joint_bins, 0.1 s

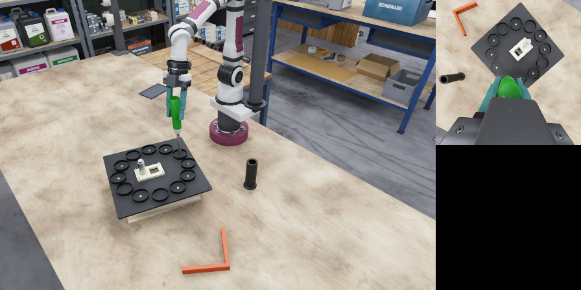R joints -6 -8 125 -8 57 -38, 309 58 261, 25 12 -96, 43 -90 -1, 34. Camera 798 796 810, -54 -58 -61, -74 67 1

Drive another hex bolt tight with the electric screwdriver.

128 128 129 128 127 128 77
